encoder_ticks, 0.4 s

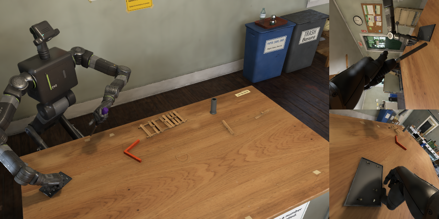R joints 55 59 -60 58 115 -72 -88, 486 -433 780, 0 1 -100, 30 95 1, 3, tips 17 34 106, 18 60 107, 6 43 74, -10 40 66, -22 39 60. L joints 72 21 -69 88 -100 26 119, 575 -116 1024, 70 -44 -56, 29 89 -35, 0, tips 65 -96 79, 21 -30 74, 5 -27 63, -11 -25 60, -29 -45 74. Torso joints 278. Base. Camera 1565 -875 2001, -49 64 -59, 81 58 -5
2673,2717,1361,2703,3351,1231,1045,3,17,34,106,18,60,107,6,43,74,-10,40,66,-22,39,60,2872,2281,1264,3052,911,2348,3406,0,65,-96,79,21,-30,74,5,-27,63,-11,-25,60,-29,-45,74,278,0,0,2048

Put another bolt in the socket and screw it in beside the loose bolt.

2630,2742,1371,2725,3368,1251,1023,3,17,34,106,18,60,107,6,43,75,-10,40,66,-22,39,60,2873,2281,1264,3052,912,2351,3407,0,64,-96,80,21,-30,72,5,-29,62,-11,-27,58,-29,-45,74,278,0,0,2048
